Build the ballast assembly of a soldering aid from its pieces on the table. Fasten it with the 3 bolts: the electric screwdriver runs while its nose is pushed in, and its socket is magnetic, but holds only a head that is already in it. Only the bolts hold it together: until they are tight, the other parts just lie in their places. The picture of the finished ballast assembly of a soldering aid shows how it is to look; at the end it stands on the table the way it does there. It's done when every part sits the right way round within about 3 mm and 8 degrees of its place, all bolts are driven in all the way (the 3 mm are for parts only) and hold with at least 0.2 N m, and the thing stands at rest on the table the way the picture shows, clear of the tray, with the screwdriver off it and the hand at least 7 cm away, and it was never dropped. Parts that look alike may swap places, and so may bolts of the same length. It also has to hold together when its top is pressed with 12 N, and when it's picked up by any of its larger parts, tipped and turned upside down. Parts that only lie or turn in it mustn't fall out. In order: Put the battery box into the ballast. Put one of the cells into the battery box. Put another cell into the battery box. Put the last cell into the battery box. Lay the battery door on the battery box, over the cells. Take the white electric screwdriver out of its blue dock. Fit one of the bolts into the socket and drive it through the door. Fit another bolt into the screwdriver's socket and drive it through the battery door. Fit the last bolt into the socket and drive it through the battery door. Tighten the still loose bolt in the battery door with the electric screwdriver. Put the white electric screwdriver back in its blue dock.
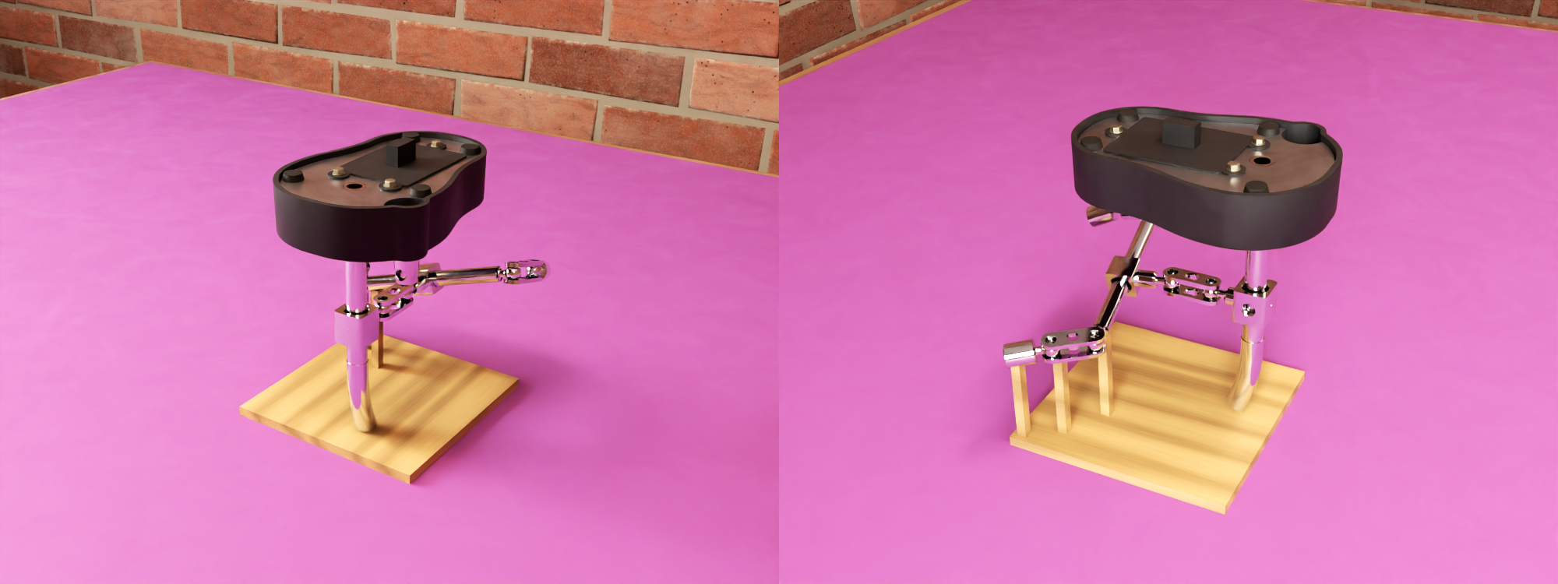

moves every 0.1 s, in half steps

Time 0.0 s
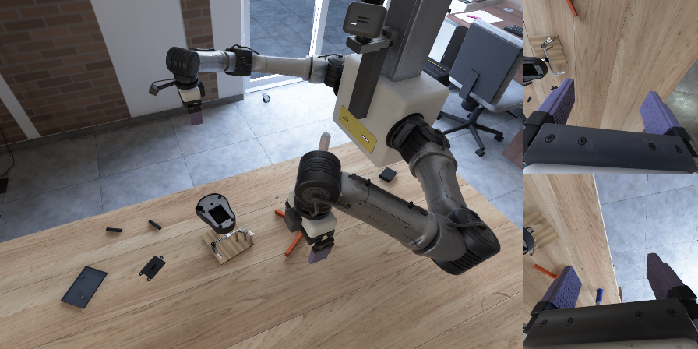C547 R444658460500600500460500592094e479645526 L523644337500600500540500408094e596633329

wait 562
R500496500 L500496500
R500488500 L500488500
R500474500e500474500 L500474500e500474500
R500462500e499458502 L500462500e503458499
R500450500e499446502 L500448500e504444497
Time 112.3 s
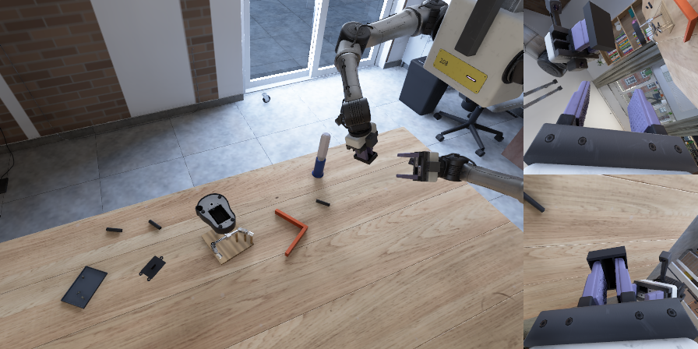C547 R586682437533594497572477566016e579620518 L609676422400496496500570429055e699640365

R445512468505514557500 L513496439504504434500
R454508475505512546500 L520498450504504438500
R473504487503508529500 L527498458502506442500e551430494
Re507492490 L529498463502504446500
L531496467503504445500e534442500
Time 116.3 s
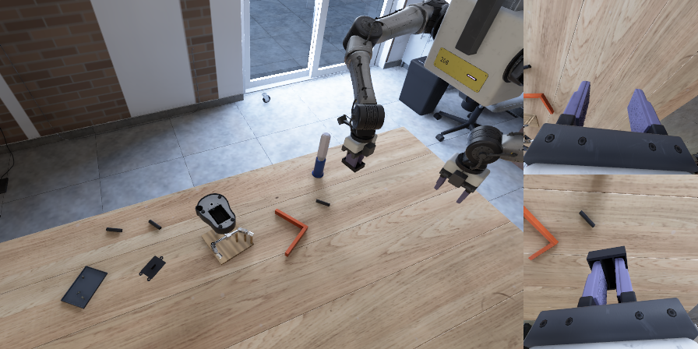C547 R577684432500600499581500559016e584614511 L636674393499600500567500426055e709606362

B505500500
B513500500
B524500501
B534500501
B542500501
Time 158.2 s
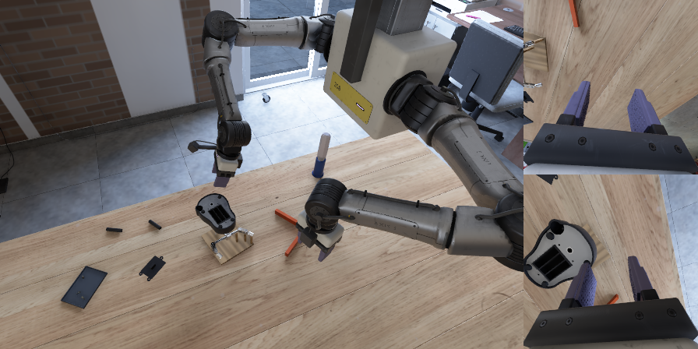C547 R467686414470595493480500598047e468603489 L533674348499600500568501427055e607607318

R498504546494436515500
R499510545491434516505
R500524543491434516500
R501530537490438515504
R498530529490444510500e486536572
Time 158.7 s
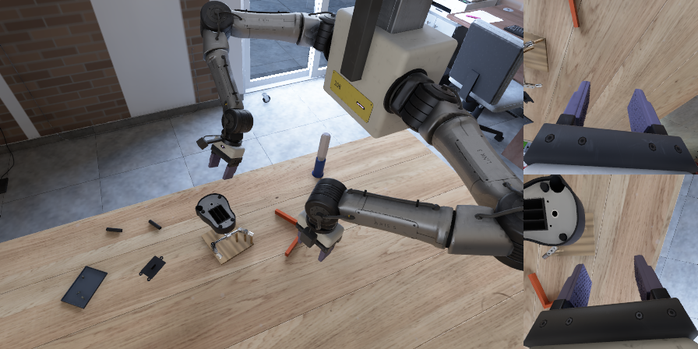C547 R467691426468588466426500567062e464603506 L533674348499600500568501427055e606606318

R498524520490456506500
R498514512494478503500
hold
R499500497500500500500
hold
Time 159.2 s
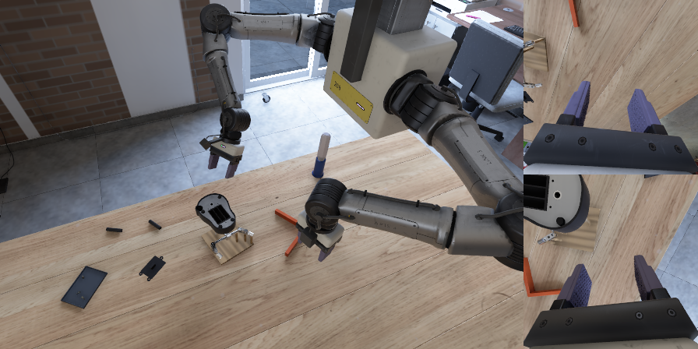C547 R467693428472586458417500556062e462607514 L533674348499600500568500427055e607606318

hold
hold
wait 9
B504500500
B514500500
B527499500
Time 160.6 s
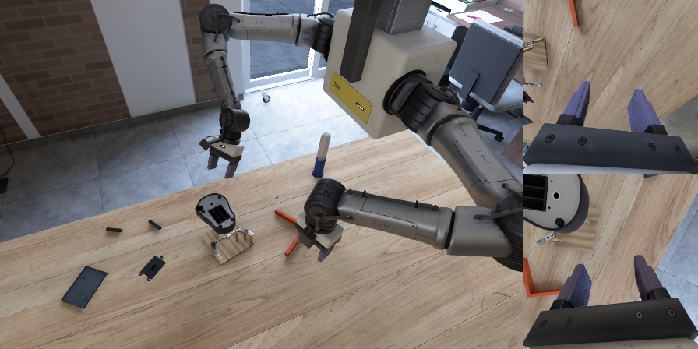C547 R466693427472586458417500556062e461607513 L532675348500600500568500427055e605606317

B541499500
B552499499
B561498499
B565498500
B566499500
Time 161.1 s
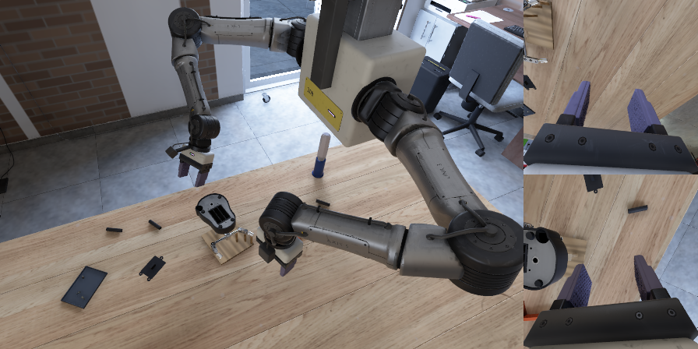C547 R441693417472586458417500556062e436607503 L506674338499600500568501427055e580606307

B564499500
B559499499
B550499500
B539499500
R505502503 B526499500
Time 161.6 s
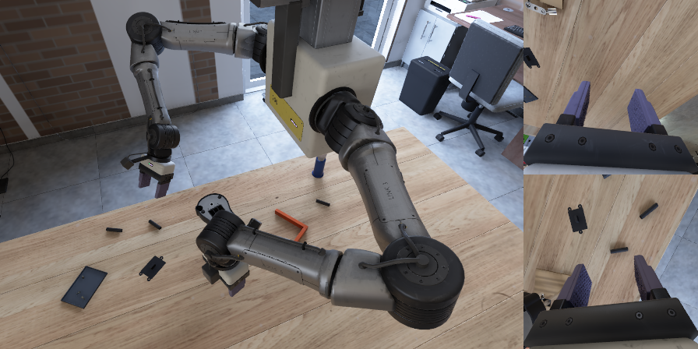C547 R414693406472586458417500556062e410607492 L480674326499600500568501427055e554606296

hold
hold
hold
hold
hold
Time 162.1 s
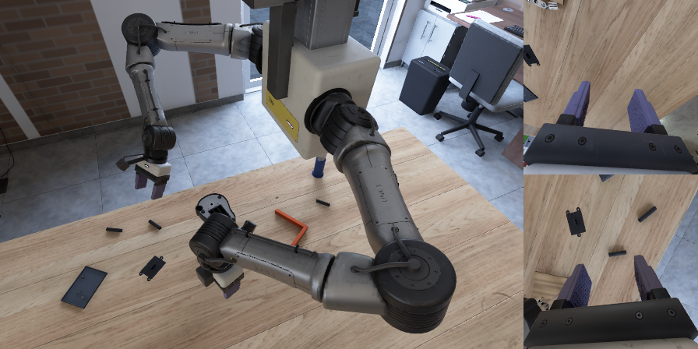C547 R413693405472586458417500556062e408607491 L479674326500600500568500427055e552606295

hold
hold
hold
hold
hold
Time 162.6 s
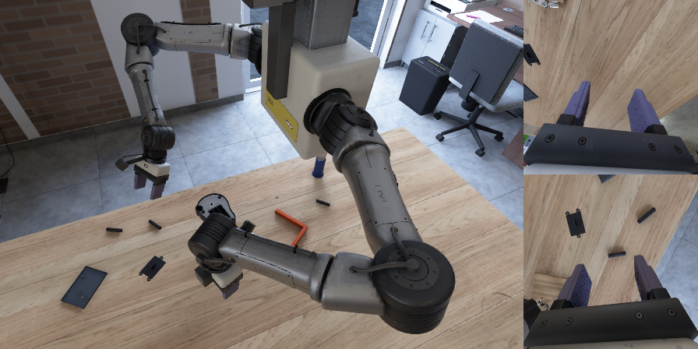C547 R412693405472586458417500556062e408607491 L478674326499600500568500427055e551606295

hold
hold
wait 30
R500512500
R499536497
R501562498
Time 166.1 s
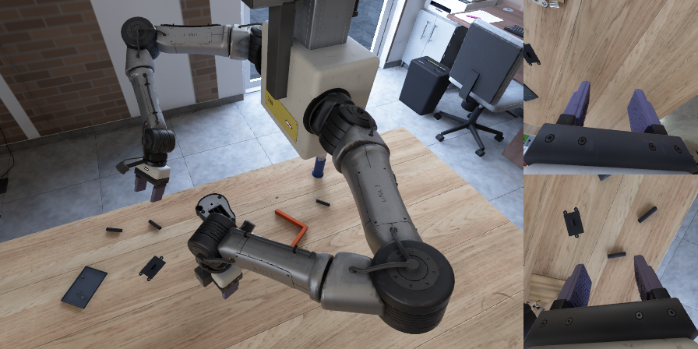C547 R412698405472586458417500556062e408610490 L478674326499600500568500427055e551606295

R503584499e501566485
R504596500 Le500500500
R503602499
R503598499e510578485
R500578500
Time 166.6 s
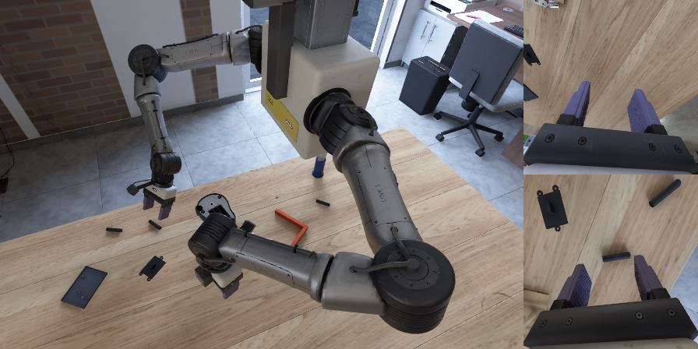C547 R413721405472586458417500556062e409629487 L478674326499600500568500427055e551606295

R499556497
R501528498
R500506500
hold
hold
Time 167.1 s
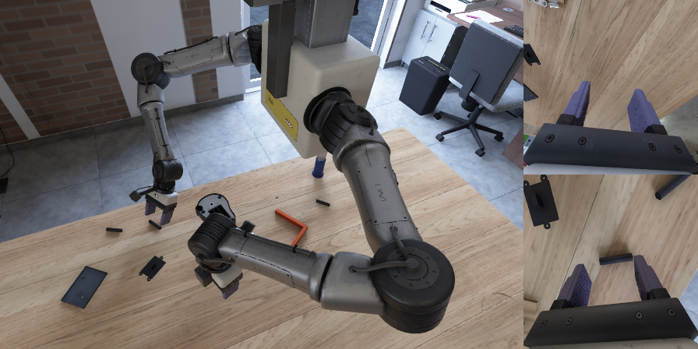C547 R412727404472586458417500556062e410635486 L478674326499600500568500427055e551606295

hold
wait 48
R498502499506500497500
R496504498521500486500e500482470
R496504495535500478500e502484458
R494506494542500473500e506496455
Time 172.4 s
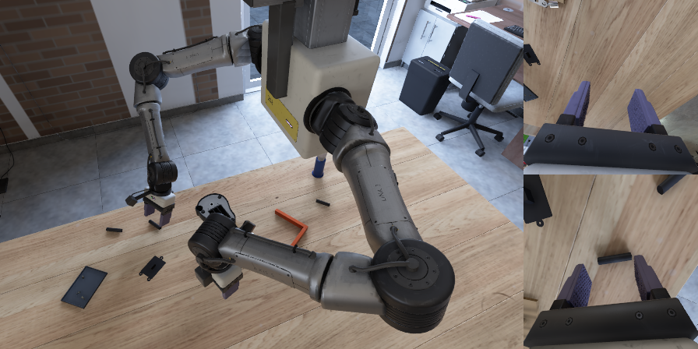C547 R412727404477591467417500556062e410632481 L478674326499600500568500427055e551606295

R496506495545498472500e511508454
R495506497544498469500
R497504496544500469500
R497504496546500470500
R497502496546500470500
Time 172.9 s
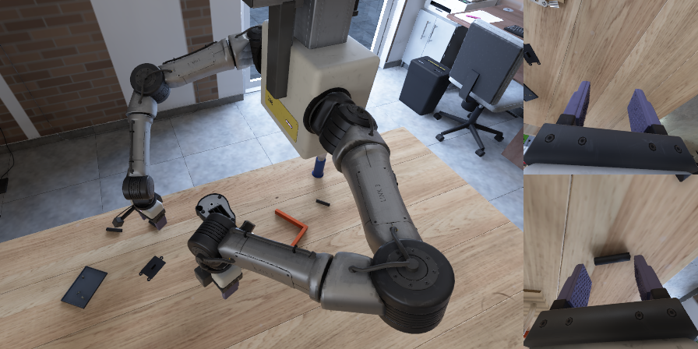C547 R410729404505600508417500556062e414636467 L478674326499600500568500427055e551606295

R495504497546500470500
R493502496542500473500
R494500494538500475500
R495500497531500480500
R498500499517500489500
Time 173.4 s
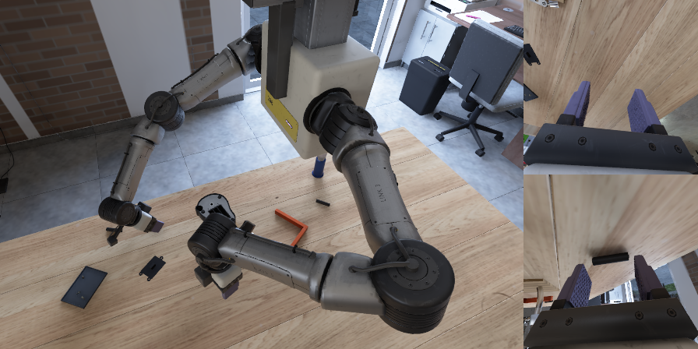C547 R409729403528587541417501555062e428647447 L478674325499600500568500427055e551606295

hold
hold
hold
hold
hold
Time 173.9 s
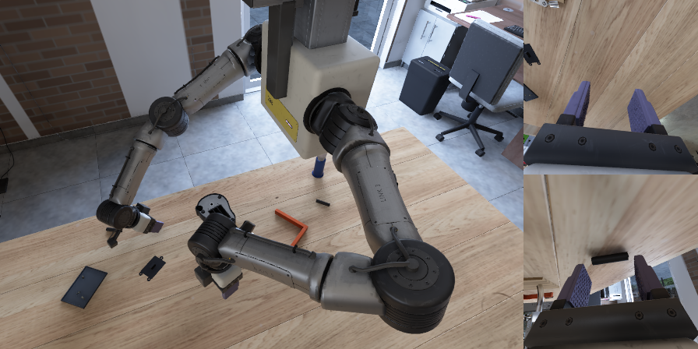C547 R409729403529585543417501555062e430649445 L478674325499600500568500427055e551606295

hold
hold
hold
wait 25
R501504503
R504510505
